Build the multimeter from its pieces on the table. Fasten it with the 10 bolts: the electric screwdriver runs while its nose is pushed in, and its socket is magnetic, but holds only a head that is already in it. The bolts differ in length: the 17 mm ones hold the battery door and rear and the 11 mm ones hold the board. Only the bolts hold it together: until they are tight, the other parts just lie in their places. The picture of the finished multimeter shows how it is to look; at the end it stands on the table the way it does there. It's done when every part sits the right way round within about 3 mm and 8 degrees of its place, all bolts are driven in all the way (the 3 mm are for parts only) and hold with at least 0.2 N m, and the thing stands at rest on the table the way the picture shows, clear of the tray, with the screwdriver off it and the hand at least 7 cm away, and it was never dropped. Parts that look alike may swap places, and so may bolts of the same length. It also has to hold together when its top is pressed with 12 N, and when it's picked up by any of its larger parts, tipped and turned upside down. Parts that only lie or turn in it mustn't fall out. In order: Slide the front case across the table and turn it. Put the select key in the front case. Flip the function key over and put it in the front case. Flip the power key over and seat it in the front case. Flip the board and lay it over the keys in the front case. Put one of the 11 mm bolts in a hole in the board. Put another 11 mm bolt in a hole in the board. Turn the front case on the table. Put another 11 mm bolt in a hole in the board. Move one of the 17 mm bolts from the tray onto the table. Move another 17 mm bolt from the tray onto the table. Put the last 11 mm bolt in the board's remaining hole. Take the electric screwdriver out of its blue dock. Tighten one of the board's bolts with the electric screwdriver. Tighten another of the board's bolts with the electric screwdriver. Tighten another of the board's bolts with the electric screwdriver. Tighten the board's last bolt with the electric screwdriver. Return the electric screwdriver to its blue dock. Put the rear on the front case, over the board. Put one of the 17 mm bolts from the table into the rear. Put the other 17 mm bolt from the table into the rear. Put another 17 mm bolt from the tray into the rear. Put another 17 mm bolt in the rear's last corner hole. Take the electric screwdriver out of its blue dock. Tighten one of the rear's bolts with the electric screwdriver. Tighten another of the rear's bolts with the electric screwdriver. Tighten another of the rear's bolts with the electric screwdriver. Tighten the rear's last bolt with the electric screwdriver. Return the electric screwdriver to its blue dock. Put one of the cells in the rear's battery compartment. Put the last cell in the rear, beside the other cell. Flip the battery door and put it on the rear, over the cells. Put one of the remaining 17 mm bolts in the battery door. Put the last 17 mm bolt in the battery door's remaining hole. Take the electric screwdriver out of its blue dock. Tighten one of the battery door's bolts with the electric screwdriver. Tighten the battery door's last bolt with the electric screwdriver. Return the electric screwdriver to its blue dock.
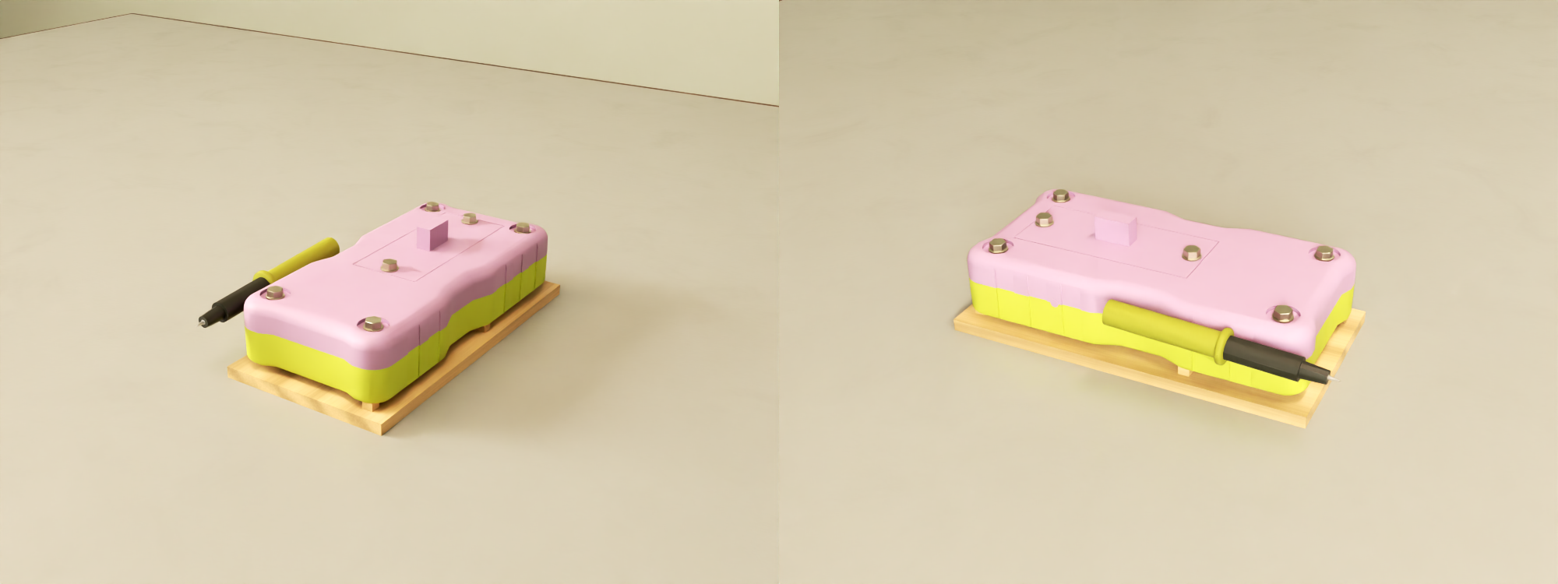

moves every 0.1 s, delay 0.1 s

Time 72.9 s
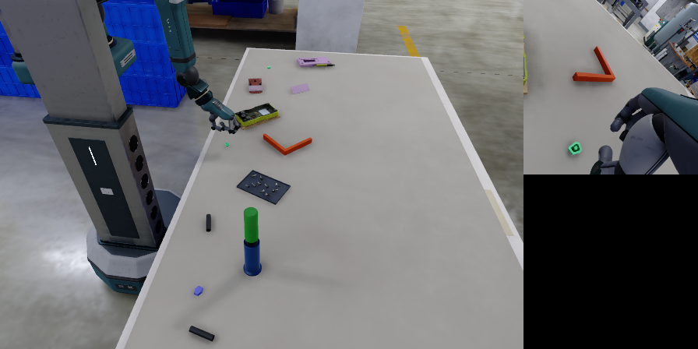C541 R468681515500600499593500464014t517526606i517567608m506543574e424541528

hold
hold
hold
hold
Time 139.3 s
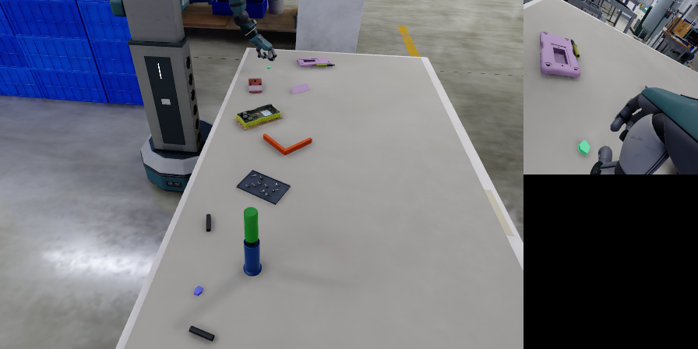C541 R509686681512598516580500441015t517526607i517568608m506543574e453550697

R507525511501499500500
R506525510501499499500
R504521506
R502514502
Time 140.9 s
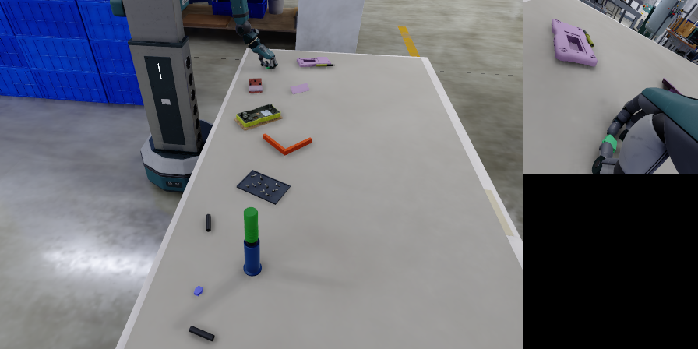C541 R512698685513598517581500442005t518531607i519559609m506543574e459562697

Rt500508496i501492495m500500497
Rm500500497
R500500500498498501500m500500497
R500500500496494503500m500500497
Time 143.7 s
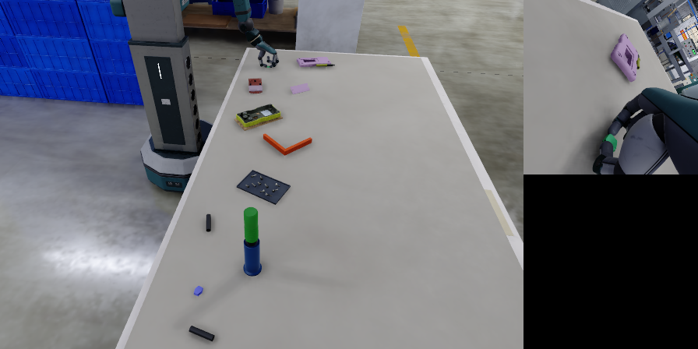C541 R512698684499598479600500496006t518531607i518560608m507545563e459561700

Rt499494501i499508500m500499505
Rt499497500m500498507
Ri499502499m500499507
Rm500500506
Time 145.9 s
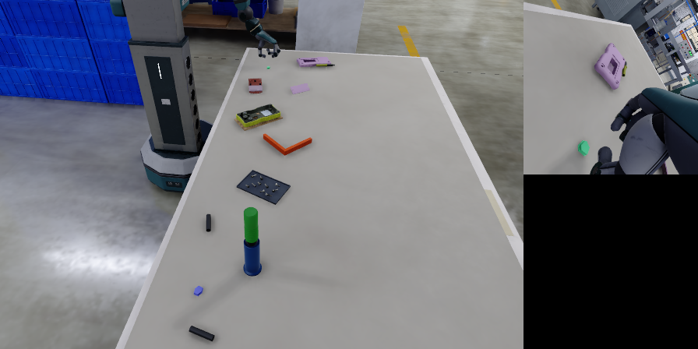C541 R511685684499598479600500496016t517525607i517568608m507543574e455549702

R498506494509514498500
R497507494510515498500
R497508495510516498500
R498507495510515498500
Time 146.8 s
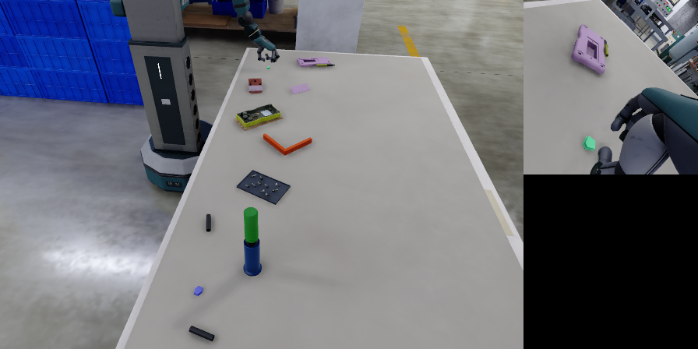C541 R510689682499600500594500466016t517525607i517568608m507543574e455553698

hold
R500507502
R501518506501500499500
R501523507
R501521504
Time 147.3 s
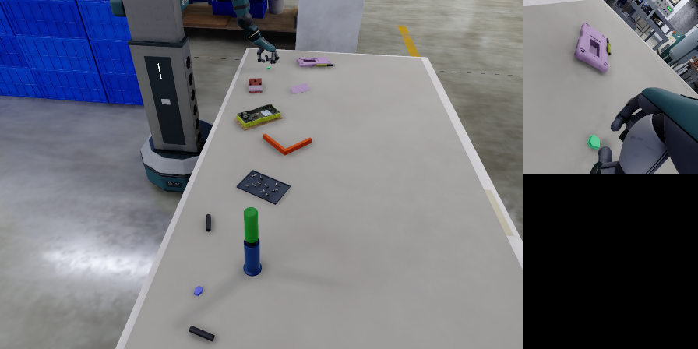C541 R510692683500600500594500466016t517525607i517568608m507543574e457556698

R500514502
R501506501500500500500
hold
R500500500
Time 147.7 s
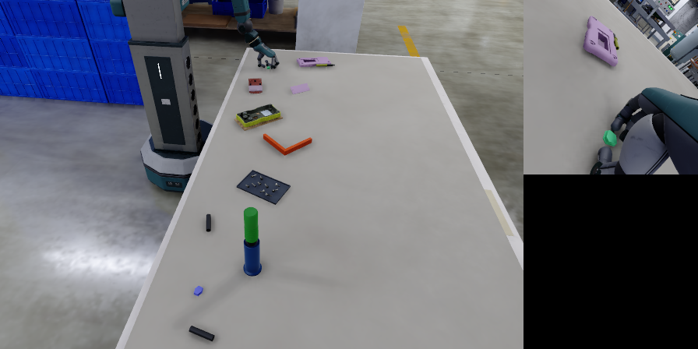C541 R511698684500600501594500466015t517525607i517568607m507543574e459561698

Rt500502500i500499501
Rt501505500i501495501
hold
Ri500495500
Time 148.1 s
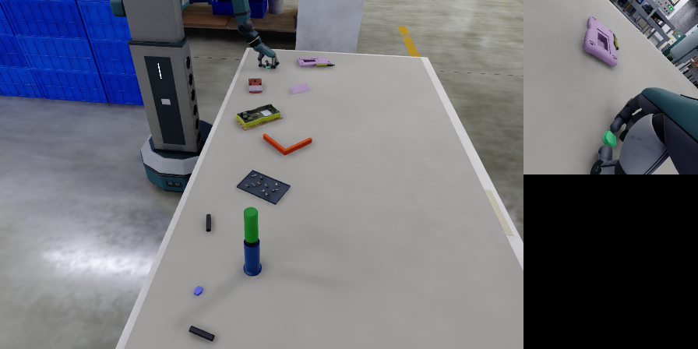C541 R511698684500600501594500466011t518528607i518566608m507543574e459561698

Rt500502500i500495500
Ri501495500
Rt500502500i501495500
Rt500503500i501495500
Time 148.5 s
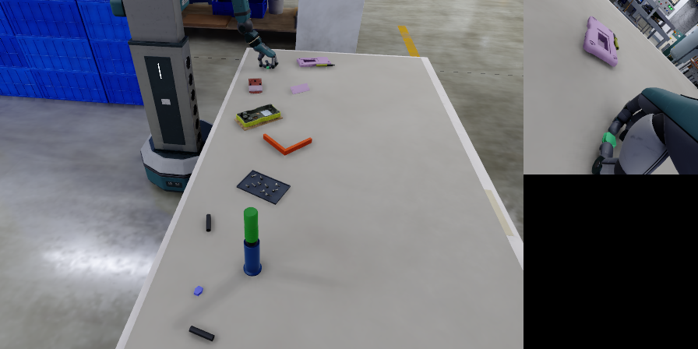C541 R511698684500600501594500466005t518531607i518560608m507543574e459561698

Rt500499499i500499499
Rt500503498i500496498m500500499
Rt501506496i501494496m500500497
Rt501509496i502492496
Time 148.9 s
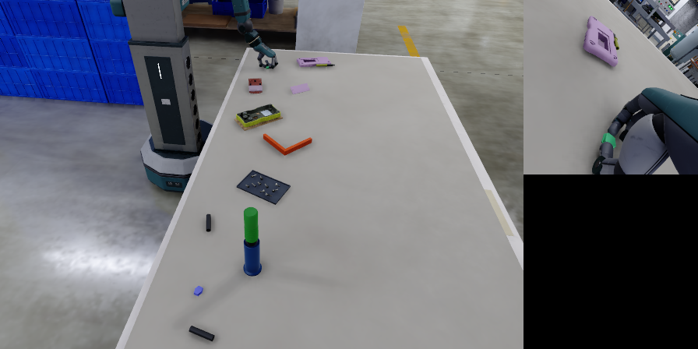C541 R511698684500600501594500466005t518531607i518559608m507543574e459561698

R500498500t500507496i502493496m500500497
R500490500t499505497i501494497m500500497
R501481500t499504498i500495497m500500497
R500473500t499503498m500500497
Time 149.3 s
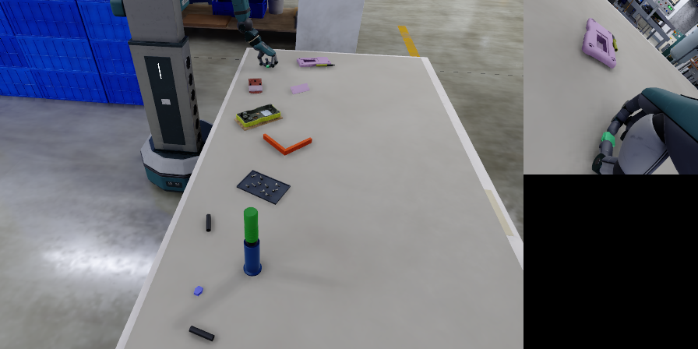C541 R511696684500600501594500466004t519532606i519559608m507543569e458560698

R500473501t498502498i500496497m500500497
R500482500i500496498m500500497
R500494500m500500497
Rt499501499i501496498m500501498
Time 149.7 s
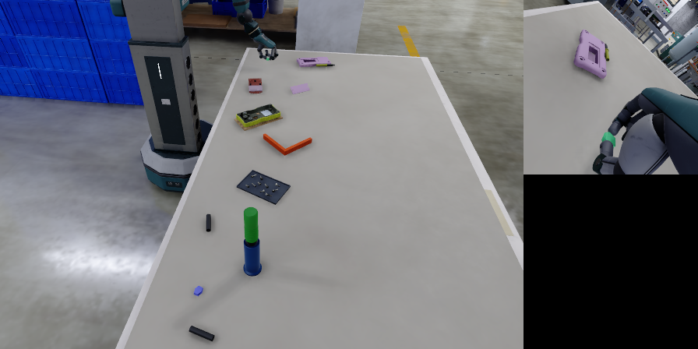C541 R510687684500600501594500466004t518532606i518559608m507543566e455551699

hold
Rm500501500
Rm500500501
hold
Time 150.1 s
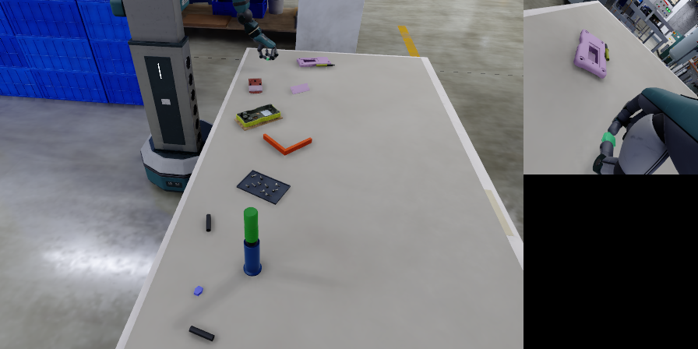C541 R510687684500600501594500466005t518532606i518559608m507544564e455551699

Rm500500501
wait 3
Rt499500499
Rm500500501
Rt499501499
hold
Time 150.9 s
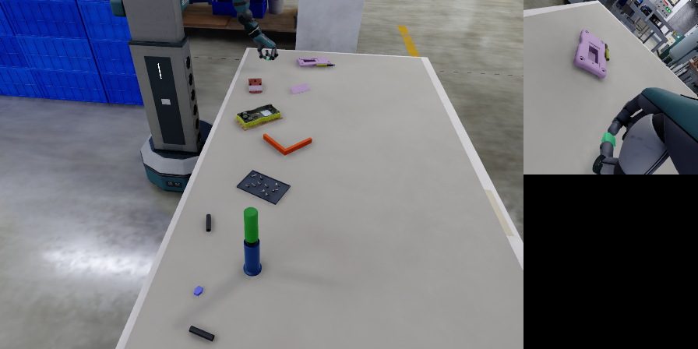C541 R511687684500600501594500466005t518532606i518559608m507544565e455551699

hold
hold
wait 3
R500500501499499500500
R498500504496495499500
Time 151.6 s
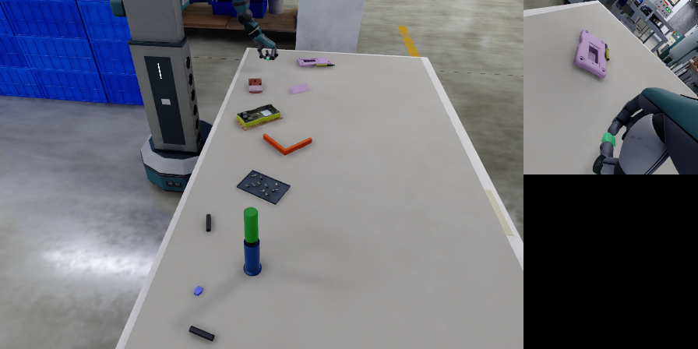C541 R511687684500600501594500466005t518532607i519559608m507544566e455551699

R496501508493491499500
R494501510491487498500
R493501512489485498500
R493501512488485498500
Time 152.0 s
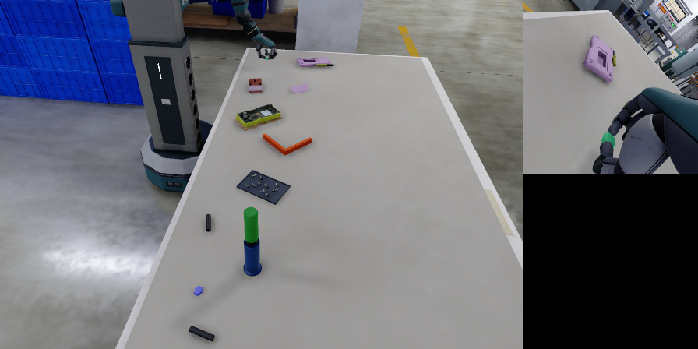C541 R509687686502600492597496477005t518532607i519559608m507544566e455551701

R493502512488485497500
R493503513488485497500
R492502513488485498500
R493502512488486498500
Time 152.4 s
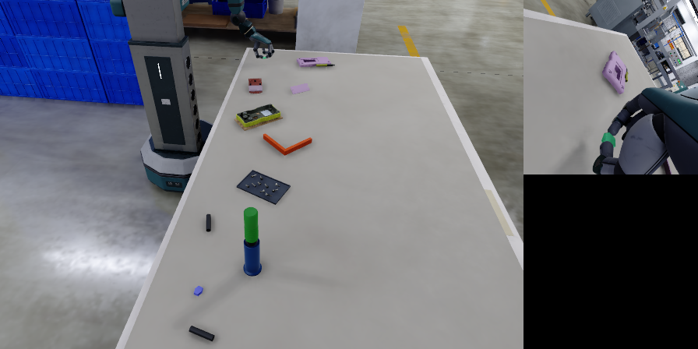C541 R506688690509597476600491500005t518532607i519559608m507544566e457552704

R492502512487486497500
R492503512487486497500
R492503513487486497500
R493503512487486497500
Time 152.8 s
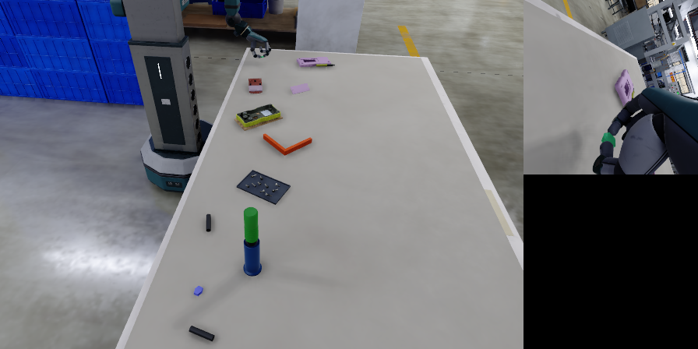C541 R504689695519590461597490522005t518532606i519559608m507544566e459554707

R492503512486486497500
R492502512486487497500
R492503512486487497500
R493503512486487496500
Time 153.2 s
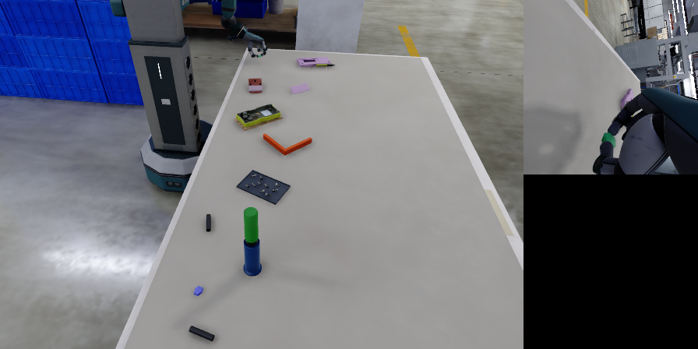C541 R501689699531580449590492543005t518532606i519559608m507544566e461558710

R493503511486488496500
R493503509488490497500
R494502508491492497500
R497501505495495498500
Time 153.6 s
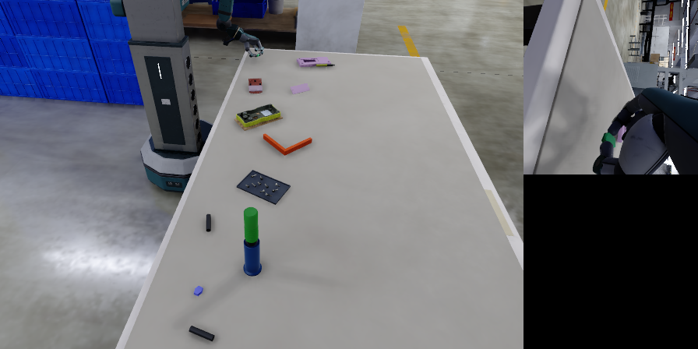C541 R499690703544568441581498558005t518532606i519559608m507544566e464564714

hold
hold
R500500499500500500500
hold
R499501500498499498500
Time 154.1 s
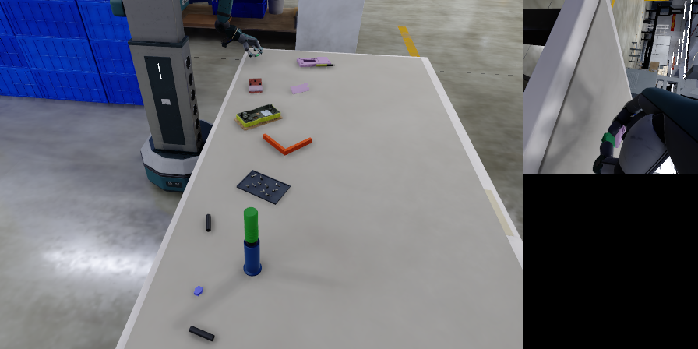C541 R498690704547564440579500562005t518532606i519559608m507544566e464566715

R499502501495497495500
R499504501491495491500
R499505500488494489500
R499505500486494488500
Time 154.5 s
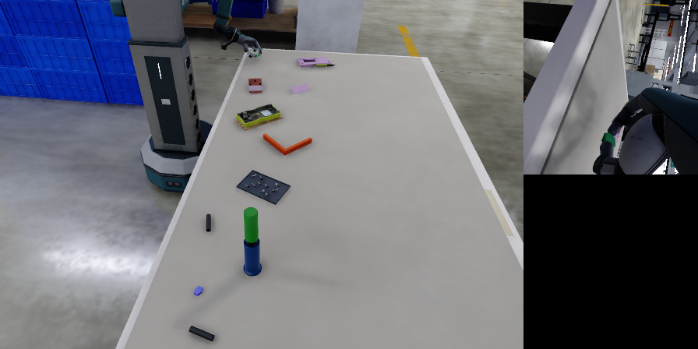C541 R498690705554557437576499565005t518532606i519559608m507544566e466571715

R499505501486494487500
R499505501486495486500
R499505500486496486500
R499504500487497486500
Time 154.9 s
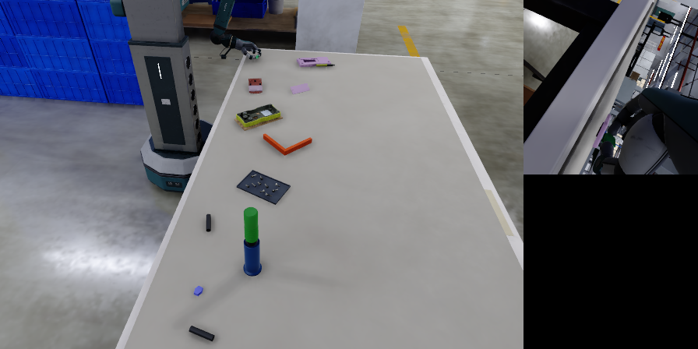C541 R498692705567533433571500571005t518532606i519559608m507544566e468585716

R499503501488498487500
R498503501490499490500i500499499
R497502502495499495500t501500500i500499500
R496499502t500497500i500502500
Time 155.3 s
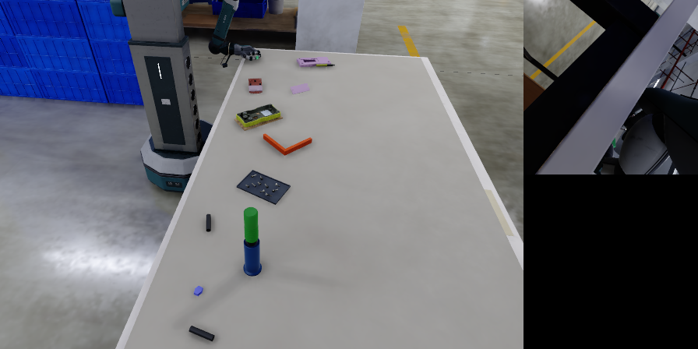C541 R498692705572511432569500573005t518532606i519559608m507544566e467599716

R496497502t500495500i500504500
R498496502t499490500i499512500m500500502
R499498501t499492501i498512500m500499505
Rt499495500m500499505
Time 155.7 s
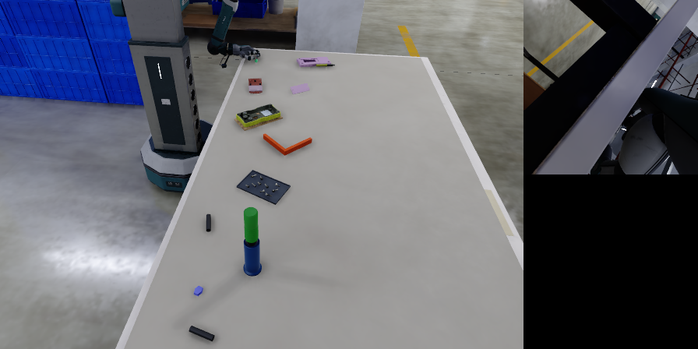C541 R497691705573507432568500573013t518526606i518564608m507544567e467599717

Rm500500505
hold
R500499500
R500493501502500501500m500500501
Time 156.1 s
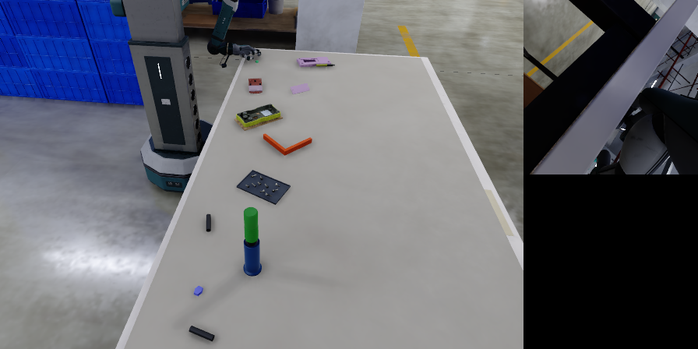C541 R497691706573507432568500573022t517521606i517573608m507544573e467599717

R500485501505500503500
R500485501510501506500t500501500i500499500
R500491500514502509500
R500495499516503510500t500502499i500498499
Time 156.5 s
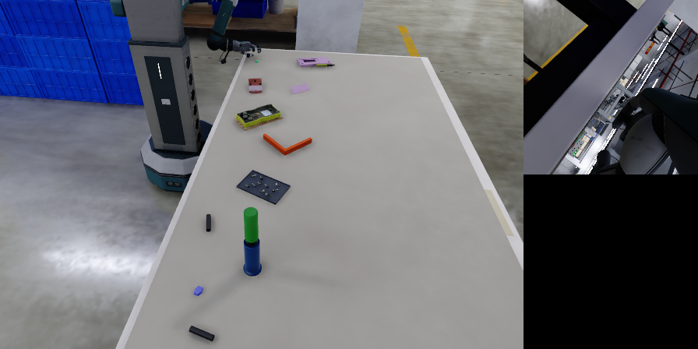C541 R497687706572515433568497573022t517521606i517573608m507544574e468591717

R500496499516504510500t500504499i500496499m500500497
R500496500516504510500t500506499i501494498
R501495500515505510500i500496499m500500497
R501495499515506510500t500498501i500502501m500500503
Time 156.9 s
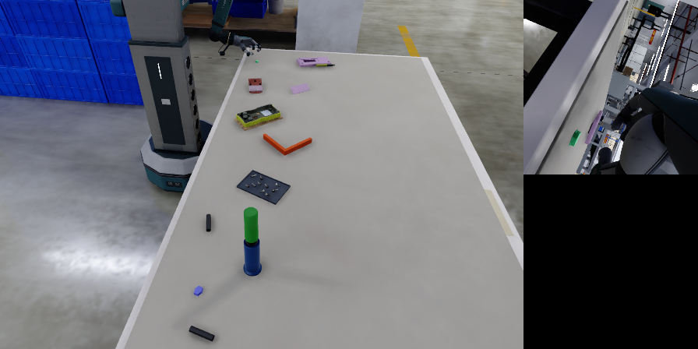C541 R496686706566537435572492569017t517524606i517569607m507544572e467579716

R501496499515506510500t500497501
R501496500515507510500
R500496500515507510500
R501496499515508510500i500499500
